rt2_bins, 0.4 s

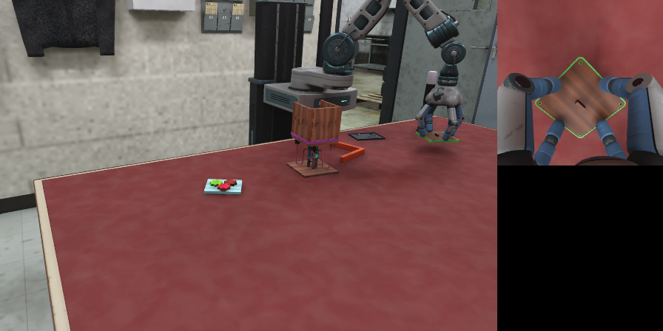R 510 225 825, 1 0 -100, -91 41 -1, 80, tips 0 -49 157, 50 0 157, 0 49 157, -49 0 157. Base. Camera 1301 -962 1169, -82 46 -36, 48 88 2

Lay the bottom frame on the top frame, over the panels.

0 126 91 161 128 129 126 152 128 128 128 128 128 128 128 128 128 128 128 128 128 128 128
